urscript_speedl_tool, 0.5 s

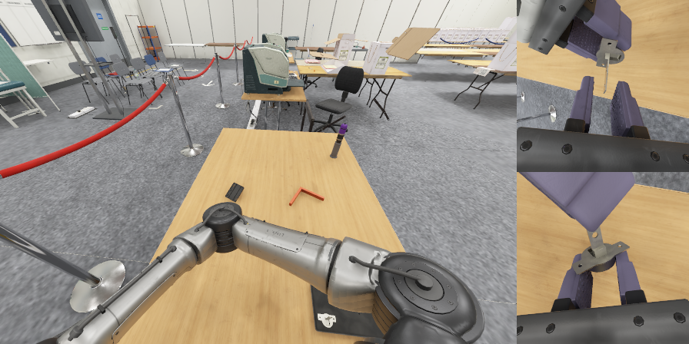R -312 473 -56, -34 92 -20, -26 12 96, 28. L -380 448 -68, 59 60 53, -16 74 -66, 22. Base. Head -60 41. Camera 1444, 0 66 75, 100 0 0

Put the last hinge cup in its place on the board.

speedl(in_tool([0.000, 0.000, 0.000, 0.00, 0.00, 0.00]), a=5) # right
rq_move(252) # right
speedl(in_tool([0.001, 0.002, 0.025, 0.00, 0.00, 0.00]), a=5) # left
rq_move(194) # left
set_base([0.000, 0.000, 0.000])
set_head([0.00, 0.00])
